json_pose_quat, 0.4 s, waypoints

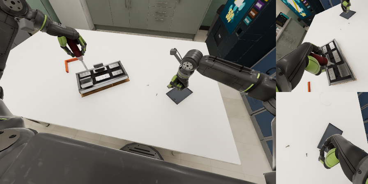R 479 -87 70, -30 45 -84, 59 -61 -54, 0, tips 18 41 105, 19 54 107, 6 45 63, -10 43 56, -22 42 51. L 459 386 251, -1 1 -100, -69 72 2, 26, tips 14 -23 124, 24 -63 125, 6 -65 125, -10 -43 57, -22 -41 51. Base. Head 12 56. Camera 93 17 559, 55 11 -83, 21 -98 0
{"right": {"position": [0.479, -0.087, 0.070], "rotation": [0.276, -0.895, -0.346, 0.060], "gripper": 0.000, "thumb": [0.018, 0.041, 0.105], "index": [0.019, 0.054, 0.107], "middle": [0.006, 0.045, 0.063], "ring": [-0.010, 0.043, 0.056], "little": [-0.022, 0.042, 0.051]}, "left": {"position": [0.459, 0.386, 0.251], "rotation": [0.004, 0.372, -0.928, -0.007], "gripper": 0.026, "thumb": [0.014, -0.023, 0.124], "index": [0.024, -0.063, 0.125], "middle": [0.006, -0.065, 0.125], "ring": [-0.010, -0.043, 0.057], "little": [-0.022, -0.041, 0.051]}, "base": [0.000, 0.000, 0.000], "head": [0.207, 0.971]}

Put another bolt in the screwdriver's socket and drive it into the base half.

{"right": {"position": [0.476, -0.066, 0.090], "rotation": [0.414, -0.782, -0.466, 0.025], "thumb": [0.019, 0.045, 0.103], "index": [0.019, 0.051, 0.105], "ring": [-0.010, 0.043, 0.057], "little": [-0.021, 0.041, 0.052]}, "left": {"position": [0.461, 0.287, 0.283], "rotation": [0.011, 0.361, -0.932, 0.023], "gripper": 0.011, "thumb": [0.015, -0.037, 0.121], "index": [0.023, -0.055, 0.122], "middle": [0.006, -0.058, 0.122], "ring": [-0.010, -0.043, 0.056], "little": [-0.021, -0.041, 0.051]}}
